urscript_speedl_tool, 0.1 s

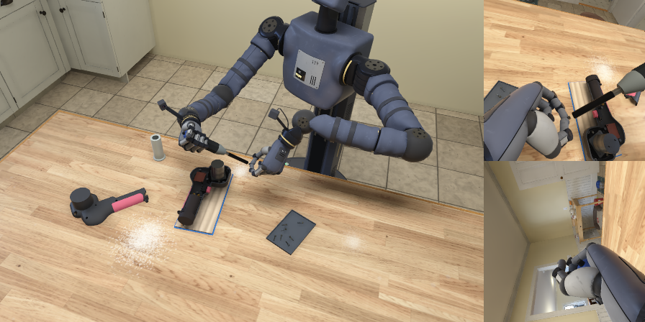R -112 664 787, 55 -67 -51, -32 39 -86, 0, tips 36 65 102, 20 39 68, 5 37 69, -9 32 68, -21 29 65. L 32 846 835, -66 67 34, 16 -31 94, 0, tips 18 -39 106, 19 -51 108, 7 -45 63, -10 -43 56, -22 -41 51. Base. Camera 1016, 0 70 71, 100 0 0

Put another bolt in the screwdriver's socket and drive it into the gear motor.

speedl(in_tool([0.000, 0.000, 0.000, 0.00, 0.00, 0.00]), a=5) # right
rq_move(255) # right
set_thumb([0.000, 0.000, 0.000]) # right
set_index([0.000, 0.000, 0.000]) # right
set_middle([0.000, 0.000, 0.000]) # right
set_ring([0.000, 0.000, 0.000]) # right
set_little([0.000, 0.000, 0.000]) # right
speedl(in_tool([0.000, 0.000, 0.000, 0.00, 0.00, 0.00]), a=5) # left
rq_move(255) # left
set_thumb([0.000, 0.000, 0.000]) # left
set_index([0.000, 0.000, 0.000]) # left
set_middle([0.000, 0.000, 0.000]) # left
set_ring([0.000, 0.000, 0.000]) # left
set_little([0.000, 0.000, 0.000]) # left
set_base([0.000, 0.000, 0.00])
